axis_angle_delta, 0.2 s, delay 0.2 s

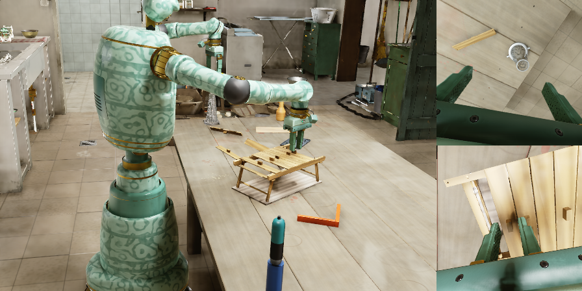R 477 -488 903, -1 0 -100, -96 -26 0, 29. L 495 279 1057, 0 0 -100, 0 100 0, 110. Base. Camera -540 -1873 1507, 42 84 -34, 90 -44 2

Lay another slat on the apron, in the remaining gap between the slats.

right position: 0.7 -3.0 3.3; gripper: 4.4
